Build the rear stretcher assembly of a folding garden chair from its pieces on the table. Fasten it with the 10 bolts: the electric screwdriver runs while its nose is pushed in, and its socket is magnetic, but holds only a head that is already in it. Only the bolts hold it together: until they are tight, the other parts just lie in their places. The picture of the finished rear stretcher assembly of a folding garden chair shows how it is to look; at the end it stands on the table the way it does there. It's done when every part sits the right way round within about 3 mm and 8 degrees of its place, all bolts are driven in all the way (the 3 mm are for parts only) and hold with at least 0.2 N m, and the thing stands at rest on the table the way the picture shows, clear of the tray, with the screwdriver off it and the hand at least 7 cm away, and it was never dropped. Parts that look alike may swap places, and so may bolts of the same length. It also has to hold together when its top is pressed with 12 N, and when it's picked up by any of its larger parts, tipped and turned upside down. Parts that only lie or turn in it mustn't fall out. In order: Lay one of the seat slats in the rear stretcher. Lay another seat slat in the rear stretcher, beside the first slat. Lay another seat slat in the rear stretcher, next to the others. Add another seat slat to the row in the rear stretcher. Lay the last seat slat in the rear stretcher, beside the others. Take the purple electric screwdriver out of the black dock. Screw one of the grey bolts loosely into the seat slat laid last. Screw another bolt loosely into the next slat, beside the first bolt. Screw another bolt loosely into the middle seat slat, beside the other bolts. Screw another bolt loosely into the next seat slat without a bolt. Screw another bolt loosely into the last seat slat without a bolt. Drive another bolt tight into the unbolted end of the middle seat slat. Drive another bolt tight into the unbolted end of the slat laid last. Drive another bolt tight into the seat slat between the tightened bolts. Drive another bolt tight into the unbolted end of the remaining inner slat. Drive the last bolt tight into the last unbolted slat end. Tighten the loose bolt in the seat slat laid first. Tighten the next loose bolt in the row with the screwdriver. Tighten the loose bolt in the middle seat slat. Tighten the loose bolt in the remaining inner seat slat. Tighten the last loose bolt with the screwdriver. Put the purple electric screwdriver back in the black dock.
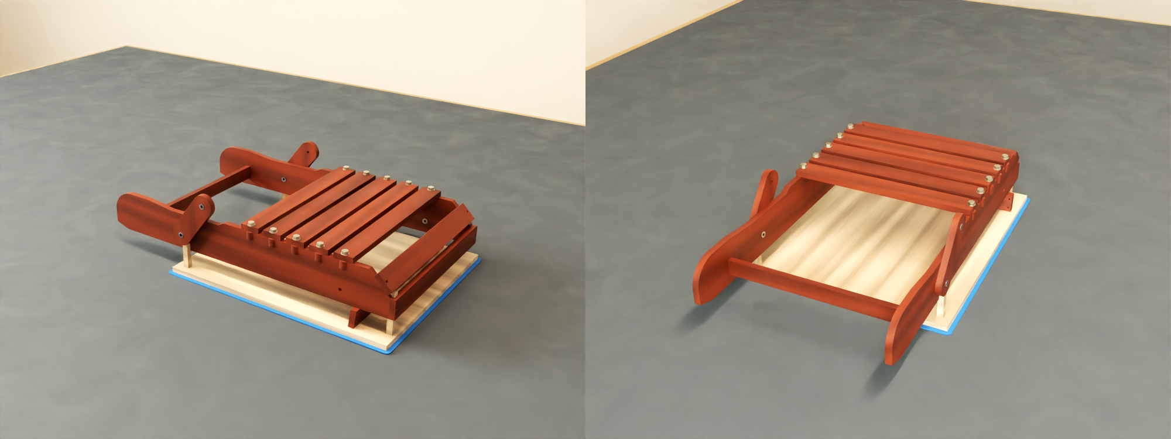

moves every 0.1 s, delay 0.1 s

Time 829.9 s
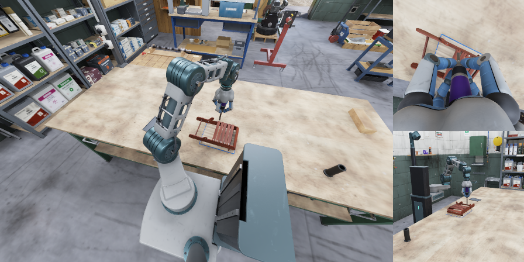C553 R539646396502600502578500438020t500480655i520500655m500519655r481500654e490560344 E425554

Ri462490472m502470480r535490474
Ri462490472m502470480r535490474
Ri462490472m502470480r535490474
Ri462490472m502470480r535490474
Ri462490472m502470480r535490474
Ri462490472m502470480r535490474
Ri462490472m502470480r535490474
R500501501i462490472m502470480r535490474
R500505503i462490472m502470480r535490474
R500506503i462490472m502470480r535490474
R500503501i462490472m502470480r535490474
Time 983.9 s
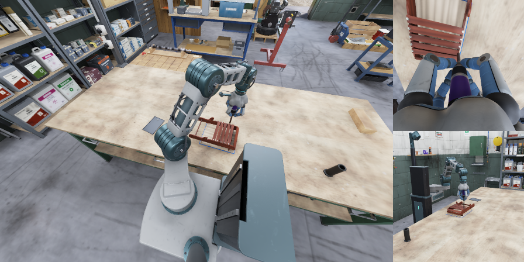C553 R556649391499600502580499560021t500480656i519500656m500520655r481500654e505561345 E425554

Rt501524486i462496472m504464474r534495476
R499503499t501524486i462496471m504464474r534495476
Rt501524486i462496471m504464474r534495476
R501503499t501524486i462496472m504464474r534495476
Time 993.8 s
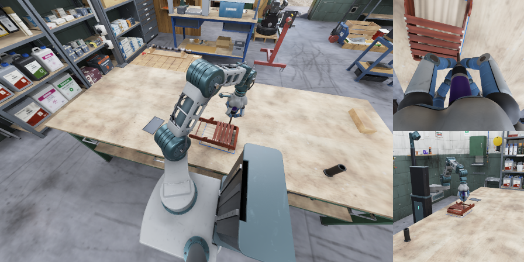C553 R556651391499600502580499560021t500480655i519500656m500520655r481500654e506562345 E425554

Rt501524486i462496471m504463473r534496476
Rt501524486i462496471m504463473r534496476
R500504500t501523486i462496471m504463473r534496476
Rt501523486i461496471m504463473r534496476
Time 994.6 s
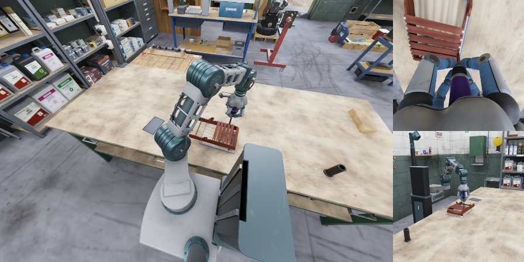C553 R557652391499600502580499560021t500480655i519500656m500520655r481500654e506562345 E425554

Rt501523486i462496471m504463473r534496476
Rt501524486i462496471m504463473r534496476
Rt501524486i462496471m504463473r534496476
Rt501524486i462496471m504463473r534496476
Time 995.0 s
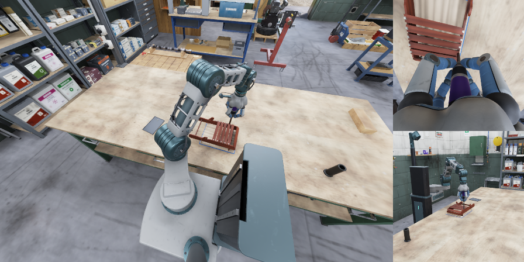C553 R557652391499600502580499560021t500480655i519500656m500520655r481500654e506562345 E425554

R499504501t501524486i462497471m504463473r534496476
Rt501524486i462497471m504463473r534496476
Rt501523486i461497471m504463473r534496476
R500504500t501523486i461497471m504463473r534496476
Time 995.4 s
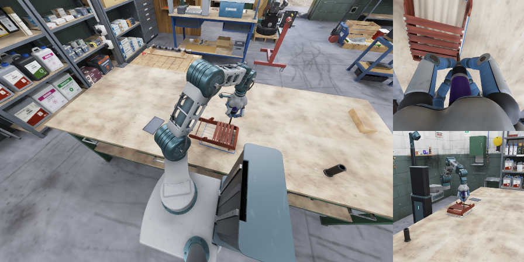C553 R556652391499600502580499560021t500480655i519500656m500520655r481500654e506562346 E425554

Rt501524486i461497471m504463473r534496476
Rt501524486i462497471m504463473r534496476
Rt501524486i462497471m504463473r534496476
Rt501523486i462497471m504463473r534496476
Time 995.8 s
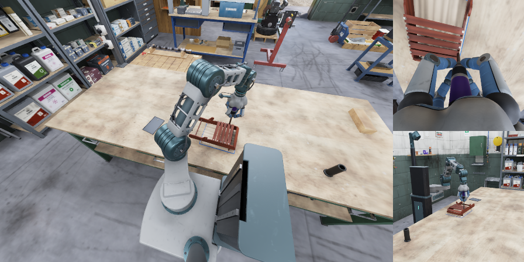C553 R556652391499600502580499560021t500480655i519500656m500520655r481500654e506562346 E425554

Rt501523486i461497471m504463473r534496476
R500504500t501524486i461497471m504463473r534496476
Rt501524486i462497471m504463473r534496476
Rt501524486i462497471m504463473r534496476
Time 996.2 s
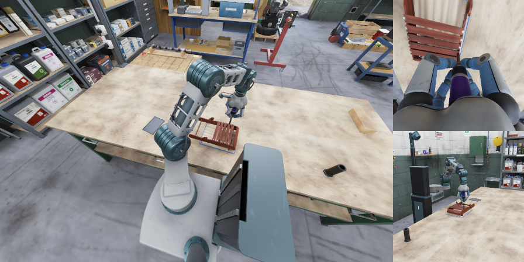C553 R557652391499600502580500560021t500480655i519500656m500520655r481500654e506562346 E425554

Rt501523486i462497471m504463473r534496476
Rt501523486i461497471m504463473r534496476
Rt501524486i461497471m504463473r534496476
Rt501524486i462497471m504463473r534496476
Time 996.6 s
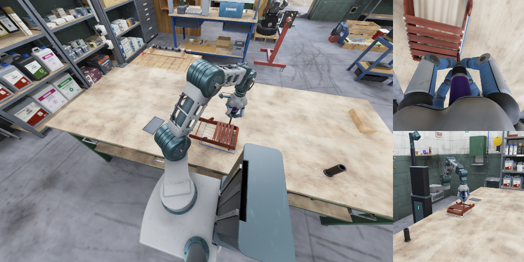C553 R557652391499600502580500560021t500480655i519500656m500520655r481500654e506562346 E425554

Rt501524486i462497471m504463473r534496476
Rt501523486i462497471m504463473r534496476
Rt501523486i462497471m504463473r534496476
Rt501524486i462497471m504463473r534497476
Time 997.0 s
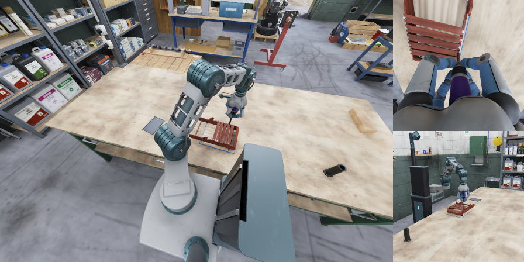C553 R557652391499600502580499560021t500480655i519500656m500520655r481500654e506562346 E425554

Rt501524486i462497471m504463473r534497476
Rt501524486i462497471m504463473r534497476
Rt501523486i462497471m504463473r534497476
Rt501523486i462497471m504463473r534497476
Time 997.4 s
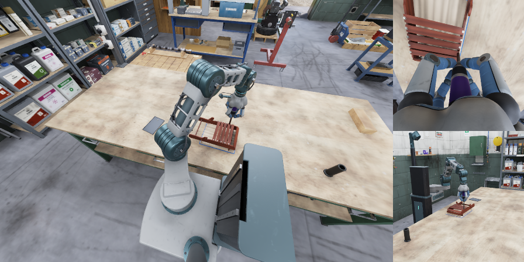C553 R557652391499600502580499560021t500480655i519500656m500520655r481500654e506562346 E425554

Rt501524486i462497471m504463473r534497476
Rt501524486i462497471m504463473r534497476
Rt501524486i462497471m504463473r534497476
Rt501523486i462497471m504462473r534497476
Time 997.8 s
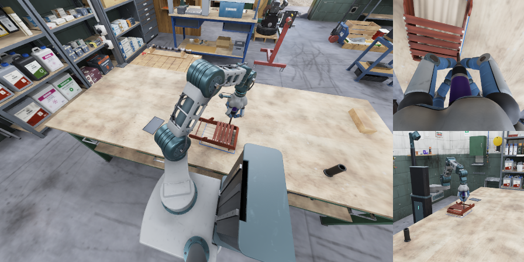C553 R557652391499600502580499560021t500480655i519500656m500520655r481500654e506562346 E425554

Rt501523486i461497471m504462473r534497476
Rt501524486i461497471m504462473r534497476
Rt501524486i462497471m504463472r534497476
Rt501524486i462497472m504463473r534497476
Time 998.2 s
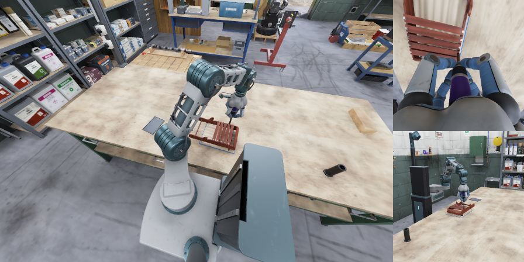C553 R557652391499600502580499560021t500480655i519500656m500520655r481500654e506562346 E425554

Rt501523486i462497471m504462472r534497476
Rt501523486i461497471m504462473r534497476
Rt501524486i461497471m504462473r534497476
Rt501524486i462497471m504462472r534497476
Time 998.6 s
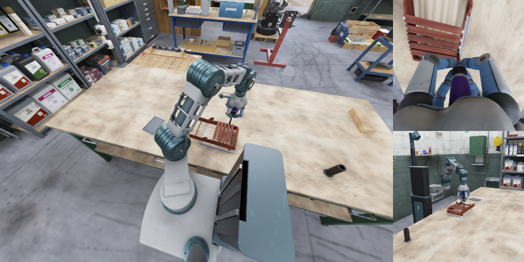C553 R557652391499600502580499560021t500480655i519500656m500520655r481500654e506562346 E425554

Rt501524486i462497471m504462472r534497476
Rt501523486i462497471m504462472r534497476
Rt501523486i461497471m504462472r534497476
Rt501524486i461497471m504462473r534497476
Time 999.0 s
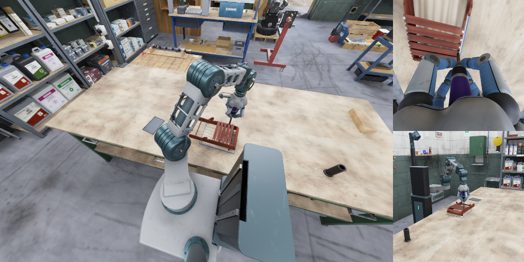C553 R557652391499600502580499560021t500480655i519500656m500520655r481500654e506562346 E425554

Rt501524486i462497471m504462472r534497476
Rt501524486i462497471m504462472r534497476
Rt501523486i462497471m504462472r534497476
Rt501523486i461497471m504462472r534497476
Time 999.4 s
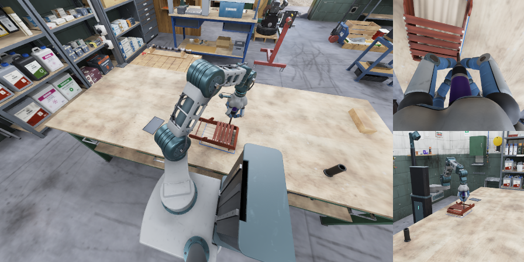C553 R557652391499600502580499560021t500480655i519500656m500520655r481500654e506562346 E425554

Rt501524486i461497471m504462472r534497476
Rt501524486i462497471m504462472r534497476
Rt501524486i462497471m504462472r534497476
Rt501523486i462497471m504462472r534497476
Rt501523486i461497471m504462472r534497476
Rt501524486i461497471m504462472r534497476
Rt501524486i462497471m504462472r534497476
Rt501524486i462497471m504462472r534497476
Rt501523486i462497471m504462472r534497476
Rt501523486i461497471m504462472r534497476
Rt501524486i461497471m504462472r534497476
Rt501524486i462497471m504462472r534497476
Rt501524486i462497471m504462472r534497476
Rt501523486i462497471m504462472r534497476
Rt501523486i461497471m504462472r534497476
Rt501524486i461497471m504462472r534497476
Rt501524486i462497471m504462472r534497476
Rt501524486i462497471m504462472r534497476
Rt501523486i462497471m504462472r534497476
Rt501523486i461497471m504462472r534497476
Rt501523486i461497471m504462472r534497476
Rt501524486i462497471m504462472r534497476
Rt501524486i462497471m504462472r534497476
Rt501523486i462497471m504462472r534497476
Rt501523486i461497471m504462472r534497476
Rt501523486i461497471m504462472r534497476
Rt501523486i462497471m504462472r534497476
Rt501523486i462497471m504462472r534497476
Rt501523486i462497471m504462472r534497476
Rt501523486i461497471m504462472r534497476
Rt501523486i461497471m504462472r534497476
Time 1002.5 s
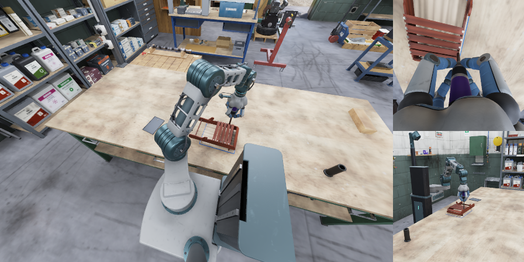C553 R557652391499600502580499560021t500480655i519500656m500520655r481500654e506562346 E425554

Rt501523486i462497471m504462472r534497476
Rt501523486i462497471m504462472r534497476
Rt501523486i462497471m504462472r534497476
Rt501523486i461497471m504462472r534497476
Rt501523486i461497471m504462472r534497476
Rt501523486i462497471m504462472r534497476
Rt501523486i462497471m504462472r534497476
Rt501523486i462497471m504462472r534497476
Rt501523486i461497471m504462472r534497476
Rt501523486i461497471m503462472r534497476
Rt501523486i462497471m503462472r534497476
Rt501523486i462497471m503462472r534497476
R499501500t501523486i462497471m503462472r534497476
R500498500t501523487i461497471m503462472r534497476
R500497500t501523486i461497470m503462472r534497476
R500497500t501523486i461497470m503462472r534497476
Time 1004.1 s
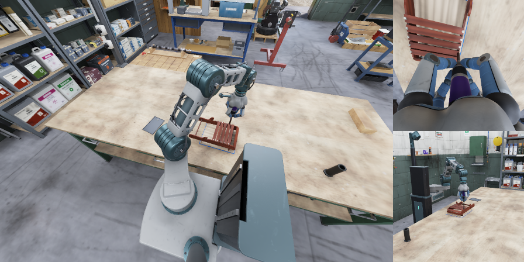C553 R557651391499600502580500560021t500480655i519500656m500520655r481500654e506562345 E425554

R500495499t501523486i461497470m503462472r534497476
R500492499t501523486i461497470m503462472r534497476
R499489499t501523486i461497470m503462472r534497476
R498487501t501523486i461497470m503462472r534497476
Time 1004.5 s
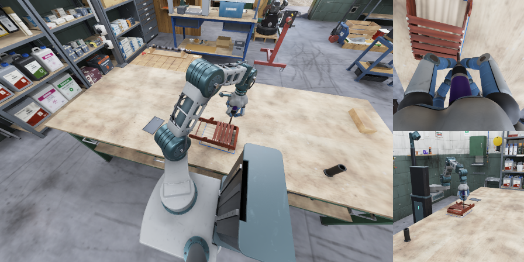C553 R556649390499600502580500560021t500480655i519500656m500520655r481500654e506561345 E425554

R493486502500499500500t501523486i461497470m503462472r534497476
R487486503500498500500t501523487i461497471m503462472r534497476
R478488504500497500500t501523487i461497471m503462472r534497476
R470492505500495500500t501523486i461497470m503462472r534497476
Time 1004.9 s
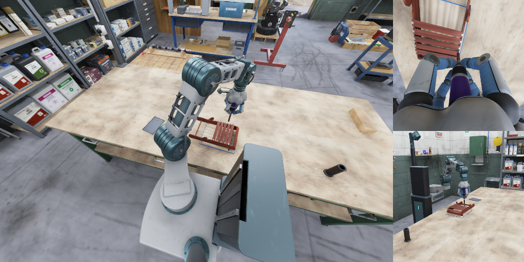C553 R552644392499600502579499562021t500480655i519500656m500520655r481500654e503559344 E425554

R463495507500494500500t501523486i461497470m503462472r534497476
R459498507500493500500t501523486i461497470m503462472r534497476
R454499508500493500500t501523487i461497471m503462472r534497476
R451499509500492500500t501523487i461497471m503462472r534497476
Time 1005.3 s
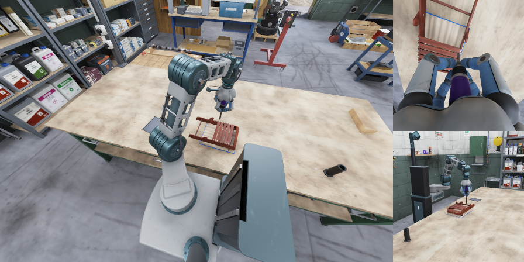C553 R536643395499600502573499569021t500480655i519500656m500520655r481500654e492556342 E425554

R448498510500491501500t501523486i461497470m503462472r534497476
R448499510500491501500t501523486i461497470m503462472r534497476
R449499509500490500500t501523486i461497470m503462472r534497476
R448500508499490500500t501523487i461497471m503462472r534497476
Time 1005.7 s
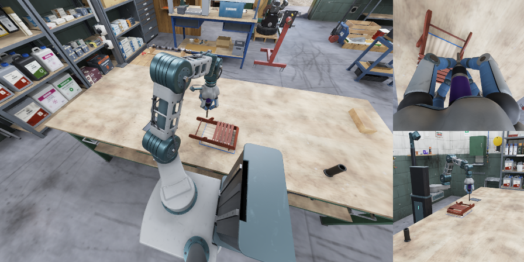C553 R514642399499600502563499578021t500480655i519500656m500520655r481500654e480554340 E425554

R448500509500490500500t501523487i461497471m503462472r534497476
R448501510500489501500t501523487i461497471m503462472r534497476
R448500510500489501500t501523486i461497470m503462472r534497476
R448499510500489500500t501523486i461497470m503462472r534497476
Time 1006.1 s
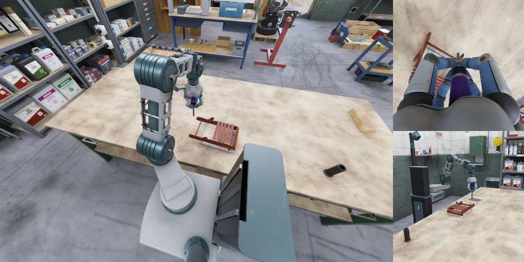C553 R492643404498600501550500587021t500480655i519500656m500520655r481500654e470553339 E425554

R449499509500489500500t501523487i461497471m503462472r534497476
R449500509500489500500t501523487i461497471m503462472r534497476
R449500509500489500500t501523487i461497471m503462472r534497476
R448500509500489501500t501523487i461497471m503462472r534497476
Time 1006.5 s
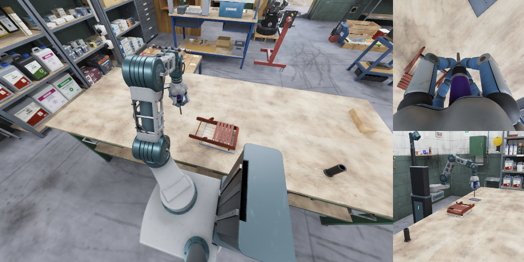C553 R470643408499600501535500594021t500480655i519500656m500520655r481500654e461554340 E425554

R448500509500489501500t501523487i461497471m503462472r534497476
R449499509500490500500t501523487i461497471m503462472r534497476
R450499509500490500500t501523487i461497471m503462472r534497476
R454501508501491500500t501523487i461497471m503462472r534497476
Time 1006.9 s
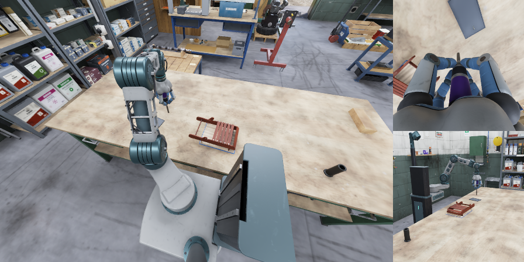C553 R448643412498600500520500598021t500480655i519500656m500520655r481500654e453556343 E425554

R461505507501491501500t501523487i461497471m503462472r534497476
R467510506500491501500t501523487i461497471m503462472r534497476
R475516505500492501500t501523487i461497471m503462472r534497476
R482522504500493500500t501523487i461497471m503462472r534497476
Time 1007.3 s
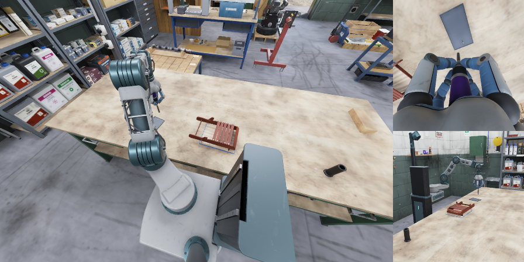C553 R432647416498600500507500600021t500480655i519500656m500520655r481500654e446560347 E425554

R488526503501494500500t501523487i461497471m503462472r534497476
R492529502501495501500t501523487i461497471m503462472r534497476
R497526500500496501500t501523487i461497471m503462472r534497476
R500521500500497500500t501523487i461497471m503462472r534497476
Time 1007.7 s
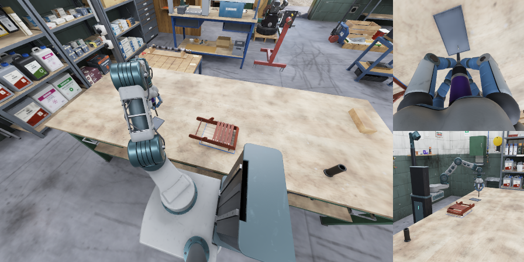C553 R427659417498600500498500600021t500480655i519500656m500520655r481500654e442564352 E425554

R501515500t501523487i461497471m503462472r534497476
R501510499t501523487i461497471m503462472r534497476
Rt501523487i461497471m503462472r534497476
R501500500t501523487i461497471m503462472r534497476
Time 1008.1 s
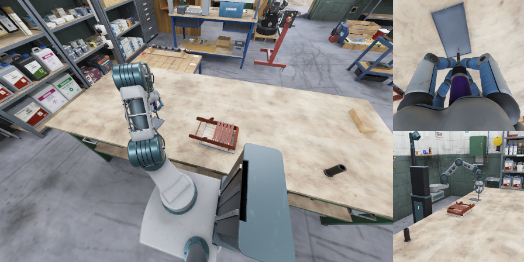C553 R427665417498600500496500600021t500480655i519500656m500520655r481500654e442567354 E425554

Rt501523487i461497471m503462472r534497476
Rt501523487i461497471m503462472r534497476
Rt501523487i461498471m503462472r534497476
Rt501523487i461498471m503462472r534497476
Rt501523487i461498471m503462472r534497476
Rt501523487i461498471m503462472r534497476
Rt501523487i461498471m503462472r534497476
Rt501523487i461498471m503462472r534497476
Rt501523487i461498470m503462472r534497476
Rt501523487i461498471m503462472r534497476
Rt501523487i461498471m503462472r534497476
Rt501523487i461498471m503462472r534497476
Rt501523487i461498471m503462472r534497476
Rt501523487i461498471m503462472r534497476
Rt501523487i461498471m503462472r534497476
Rt501523487i461498471m503462472r534497476
Rt501523487i461498471m503462472r534497476
Rt501523487i461498471m503462472r534497476
Rt501523487i461498471m503462472r534497476
Rt501523487i461498471m503462472r534497476
Rt501523487i461498471m503462472r534497476
Rt501523487i461498471m503462472r534497476
Rt501523487i461498471m503462472r534497476
Rt501523487i461498471m503462472r534498476
Rt501523487i461498471m503462472r534498476
Rt501523487i461498471m503462472r534498476
Rt501523487i461498471m503462472r534498476
Rt501523487i461498471m503462472r534498476
Rt501523487i461498471m503462472r534498476
Rt501523487i461498471m503462472r534498476
Rt501523487i461498471m503462472r534498476
Rt501523487i461498471m503462472r534498476
Rt501523487i461498471m503462472r534498476
Rt501523487i461498471m503462472r534498476
Rt501523487i461498471m503462472r534498476
Rt501523487i461498471m503462472r534498476
Rt501523487i461498471m503462472r534498476
Rt501523487i461498471m503462472r534498476
Rt501523487i461498471m503462472r534498476
Rt501523487i461498471m503462472r534498476
Rt501523487i461498471m503462472r534498476
Rt501523487i461498470m503462471r534498476
Rt501523487i461498470m503462471r534498476
Rt501523487i461498471m503462472r534498476
Rt501523487i461498471m503462472r534498476
Rt501523487i461498471m503462472r534498476
Rt501523487i461498470m503462471r534498476
Rt501523487i461498470m503462471r534498476
Rt501523487i461498470m503462471r534498476
R499499499t501523487i461498471m503462472r534498476
R496501497t501523487i461498471m503462472r534498476
R493503496t501523487i461498470m503462471r534498476
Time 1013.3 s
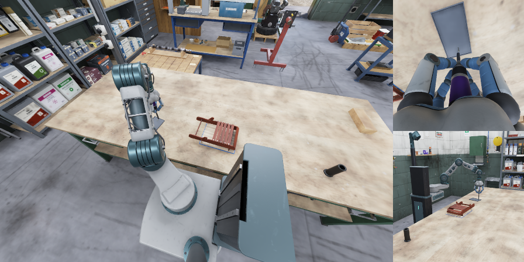C553 R427665417498600500496500600021t500480655i519500656m500520655r481500654e442567354 E425554

R495503498t501523487i461498470m503462471r534498476
R498502500t501523487i461498470m503462471r534498476
R500501500t501523487i461498471m503462472r534498476
R500501500500502500500t501523487i461498471m503462472r534498476
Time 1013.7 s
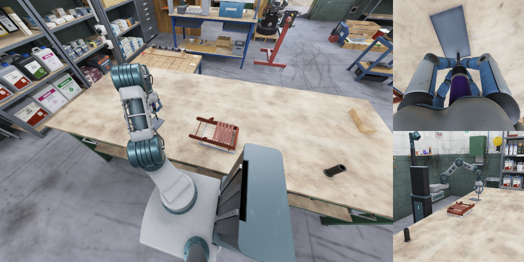C553 R425667416498600500496500600021t500480655i519500656m500520655r481500654e441567354 E425554

R499500500500507500500t501523487i461498470m503462471r534498476
R498500500500513500500t501523487i461498470m503462471r534498476
R497500501500520500500t501523487i461498470m503462471r534498476
R497500501500525500500t501523487i461498470m503462471r534498476
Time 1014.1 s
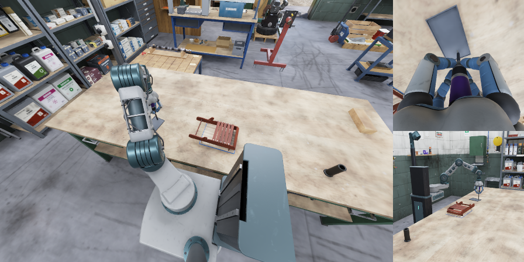C553 R424667416498600500510500599021t500480655i519500656m500520655r481500654e440567354 E425554

R497500501501529500500t501523487i461498470m503462471r534498476
R496500502501532500500t501522487i461498470m503462471r534498476
R496500502500535500500t501522487i461498470m503462471r534498476
R496500502500536500500t501523487i461498470m503462471r534498476
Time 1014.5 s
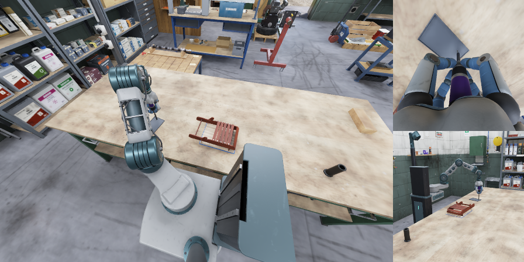C553 R423667417499600501553499585021t500480655i519500656m500520655r481500654e439568354 E425554

R496500502500536500500t501523487i461498470m503462471r534498476
R495500502500536500500t501522487i461498470m503462471r534498476
R496500502500535500500t501522487i461498470m503462471r534498476
R496500502501533500500t501522487i461498470m503462471r534498476
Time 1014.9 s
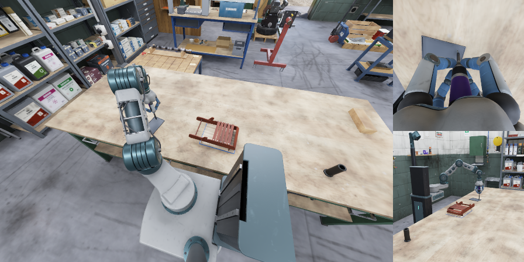C553 R421667418500600501589500546021t500480655i519500656m500520655r481500654e436570354 E425554

R496500501501530500500t501522487i461498470m503462471r534498476
R496500502500525500500t501522487i461498470m503462471r534498476
R496500502500516500500t501522487i461498470m503462471r534498475
R496500502500508500500t501522487i461498470m503462471r534498475
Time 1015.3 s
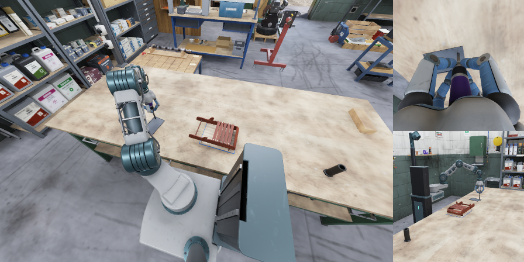C553 R420667419501600502600499506021t500480655i519500656m500520655r481500654e435572354 E425554

R497499501t501522487i461498470m503462471r534498476
R499497500t501522487i461498470m503462471r534498476
R501496500t501522487i461498470m503462471r534498476
R502495499t501522487i461498470m503462471r534498475
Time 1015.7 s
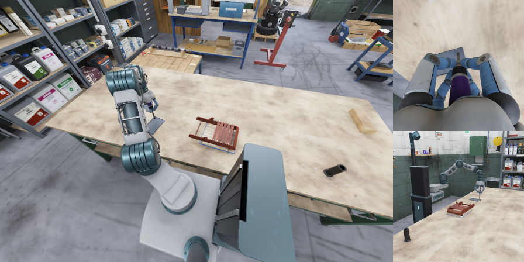C553 R419666419501600502600499502021t500480655i519500656m500520655r481500654e434572354 E425554

R504496498t501522487i461498470m503462471r534498475
R505498497t501522487i461498470m503462471r534498475
R505499498t501522487i461498470m503462471r534498476
R504499499t501522487i461498470m503462471r534498476
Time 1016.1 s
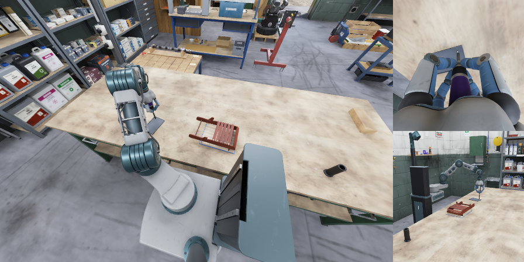C553 R420665418501600502600499502021t500480655i519500656m500520655r481500654e435571353 E425554

Rt501522487i461498470m503462471r534498475
R501499499t501522487i461498470m503462471r534498475
Rt501522487i461498470m503462471r534498475
Rt501522487i461498470m503462471r534498475
Rt501522487i461498470m503462471r534498475
Rt501522487i461498470m503462471r534498475
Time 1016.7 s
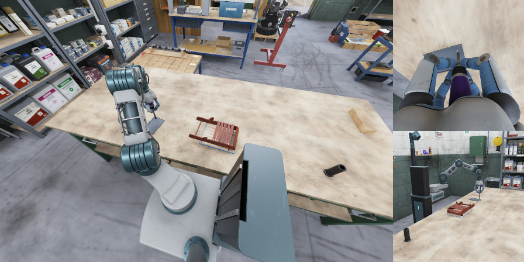C553 R421665418501600502600499502021t500480655i519500656m500520655r481500654e435571353 E425554

Rt501522487i461498470m503462471r534498475
Rt501522487i461498470m503462471r534498475
Rt501522487i461498470m503462471r534498475
Rt501522487i461498470m503462471r534498475
Rt501522487i461498470m503462471r534498475
Rt501522487i461498470m503462471r534498475
Rt501522487i461498470m503462471r534498475
Rt501522487i461498470m503462471r534498475
Rt501522487i461498470m503462471r534498475
Rt501522487i461498470m503462471r534498475
Rt501522487i461498470m503462471r534498475
Rt501522487i461498470m503462471r534498475
Rt501522487i461498470m503462471r534498475
Rt501522487i461498470m503462471r534498475
Rt501522487i461498470m503462471r534498475
Rt501522487i461498470m503462471r534498475
Rt501522487i461498470m503462471r534498475
Rt501522487i461498470m503462471r534498475
Rt501522487i461498470m503462471r534498475
Rt501522487i461498470m503462471r535498475
Rt501522487i461498470m503462471r535498475
Rt501522487i461498470m503462471r534498475
Rt501522487i461498470m503462471r534498475
Rt501522487i461498470m503462471r534498475
Rt501522487i461498470m503462471r535498475
Rt501522487i461498470m503462471r535498475
R500500499t501522487i461498470m503462471r535498475
R500501498501500500500t501522487i461498470m503462471r534498475
R500502498t501522487i461498470m503462471r535498475
R500502499t501522487i461498470m503462471r535498475
R499501501t501522487i461498470m503462471r535498475
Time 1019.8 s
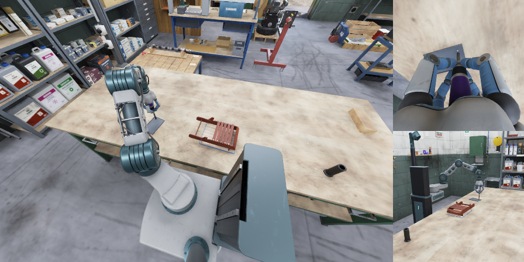C553 R421666417501600502600499502021t500480655i519500656m500520655r481500654e435570352 E425554

R497500502t501522487i461498470m503462471r535498475
R496499502t501522487i461498470m503462471r535498475
R496499502t501522487i461498470m503462471r535498475
R497497502t501522487i461498470m503462471r535498475
